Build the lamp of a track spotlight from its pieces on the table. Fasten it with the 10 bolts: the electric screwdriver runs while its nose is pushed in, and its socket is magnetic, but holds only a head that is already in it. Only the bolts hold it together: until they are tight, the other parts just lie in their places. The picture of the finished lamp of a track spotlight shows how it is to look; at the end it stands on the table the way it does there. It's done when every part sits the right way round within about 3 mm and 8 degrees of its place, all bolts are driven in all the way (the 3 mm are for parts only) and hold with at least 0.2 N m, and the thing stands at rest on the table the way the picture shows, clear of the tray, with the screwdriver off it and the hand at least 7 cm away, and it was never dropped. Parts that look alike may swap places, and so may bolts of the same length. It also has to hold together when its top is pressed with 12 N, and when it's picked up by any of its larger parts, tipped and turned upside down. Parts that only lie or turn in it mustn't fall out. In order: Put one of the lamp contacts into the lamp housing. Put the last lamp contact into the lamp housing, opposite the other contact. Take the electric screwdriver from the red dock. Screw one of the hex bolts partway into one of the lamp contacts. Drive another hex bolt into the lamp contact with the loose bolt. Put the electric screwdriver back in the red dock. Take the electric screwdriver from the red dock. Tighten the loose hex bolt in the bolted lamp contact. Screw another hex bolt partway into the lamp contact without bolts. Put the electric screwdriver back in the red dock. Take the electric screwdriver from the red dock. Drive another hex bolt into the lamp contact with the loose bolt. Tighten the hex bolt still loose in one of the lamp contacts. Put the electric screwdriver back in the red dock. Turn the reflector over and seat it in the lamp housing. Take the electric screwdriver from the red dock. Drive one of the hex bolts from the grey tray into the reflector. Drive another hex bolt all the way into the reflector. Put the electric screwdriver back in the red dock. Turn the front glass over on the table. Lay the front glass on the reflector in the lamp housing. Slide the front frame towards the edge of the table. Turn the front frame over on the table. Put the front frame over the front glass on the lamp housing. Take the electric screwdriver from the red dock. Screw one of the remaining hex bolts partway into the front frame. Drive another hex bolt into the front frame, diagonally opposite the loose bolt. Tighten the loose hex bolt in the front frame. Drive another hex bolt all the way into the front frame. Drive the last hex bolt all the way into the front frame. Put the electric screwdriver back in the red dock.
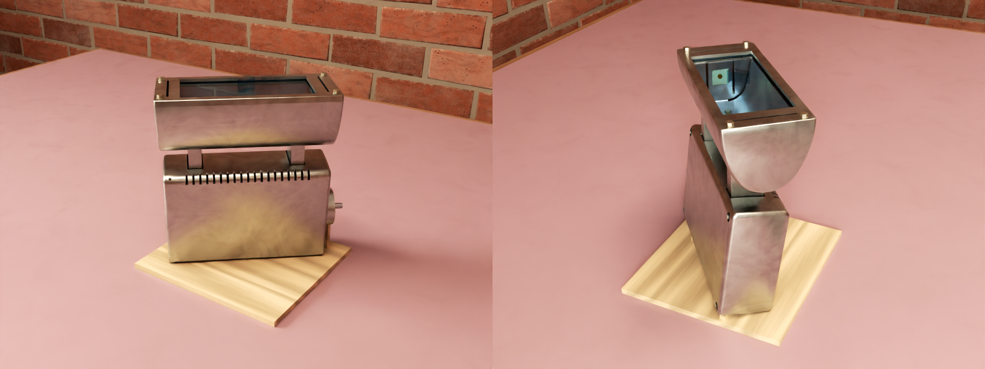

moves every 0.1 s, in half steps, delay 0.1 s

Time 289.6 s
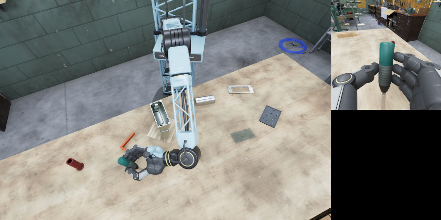C555 R447677305406535502502500600026t500474675i530524678m500523678r470523678e505598406

R602514509500502489500
R601512512500502489500
R603512516499500490500
R600512519499500490500
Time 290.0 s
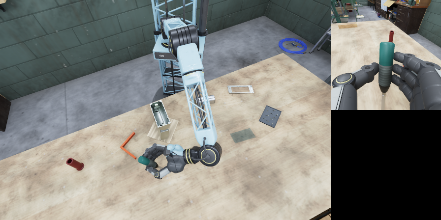C555 R470680307410543502503500600026t500474675i530524678m500523678r470523678e513597407

R598512520500502489500
R600512522500502489500
R601512526500500489500
R598514529500500489500e527492508
